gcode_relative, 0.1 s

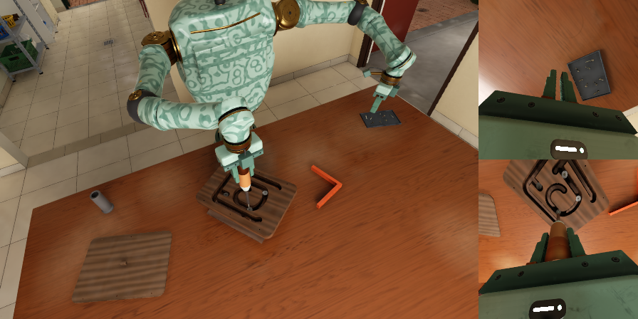R 584 -152 269, 0 0 -100, -11 99 0, 34. L 397 486 117, -1 -19 -98, -52 84 -16, 10. Base. Camera 1014 -264 840, -64 16 -75, 37 92 -11

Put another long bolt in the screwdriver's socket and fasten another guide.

T1 G91 G1 X0.0 Y0.0 Z0.0 A0.0 B0.0 C0.0 S24.4
T2 G91 G1 X-1.3 Y21.3 Z-8.0 A1.6 B-0.4 C-3.4 S9.8
